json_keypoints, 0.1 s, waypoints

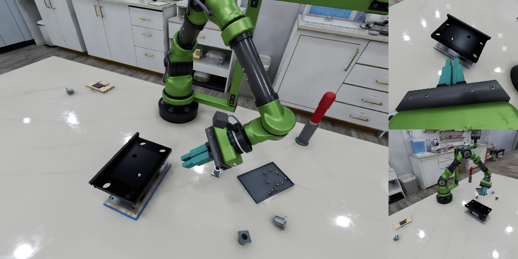R 331 188 131, 32 -73 -60, -76 -58 30, 6. Camera 607 294 500, -70 -25 -67, -38 92 6
{"arm": {"points": [291.9, 276.0, 202.1, 340.6, 195.4, 126.6, 320.9, 180.4, 134.4]}}

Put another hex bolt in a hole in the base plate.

{"arm": {"points": [314.6, 232.9, 191.8, 353.6, 132.3, 138.3, 335.5, 124.9, 142.7]}}
